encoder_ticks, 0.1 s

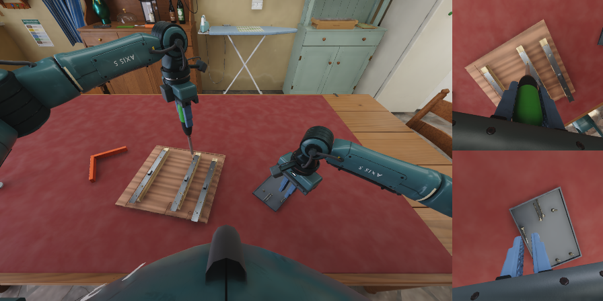R joints 54 49 -67 112 -111 88 -67, 410 -187 56, 1 10 -100, 82 56 7, 14. L joints 94 24 -85 73 -88 97 -4, 549 122 227, -1 -1 -100, -80 -59 1, 31. Torso joints 362. Base. Head 0 45. Camera 111 0 533, 71 0 -71, 0 -100 0
2657,2604,1288,3318,789,3052,1283,14,3112,2318,1083,2875,1047,3153,2000,31,362,0,0,2048,2048,2559

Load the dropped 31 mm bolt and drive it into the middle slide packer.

2665,2582,1253,3305,744,3081,1273,14,3111,2319,1082,2877,1045,3151,2001,0,362,0,0,2048,2050,2559
